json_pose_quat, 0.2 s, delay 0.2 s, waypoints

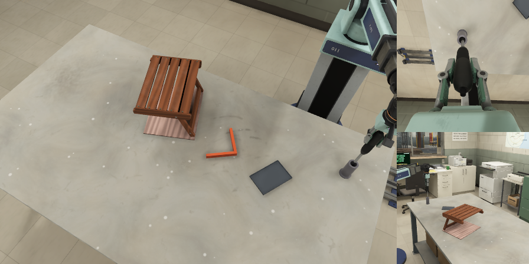R 575 180 258, 0 0 -100, 12 -99 0, 30. Base. Camera 1379 -60 1177, -48 -27 -83, -50 87 0
{"arm": {"position": [0.575, 0.180, 0.258], "rotation": [0.002, 0.998, 0.059, -0.001], "gripper": 0.030}, "base": [0.000, 0.000, 0.000]}

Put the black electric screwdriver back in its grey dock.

{"arm": {"position": [0.575, 0.181, 0.251], "rotation": [-0.001, 0.998, 0.058, 0.000], "gripper": 0.019}, "base": [0.000, -0.001, 0.000]}
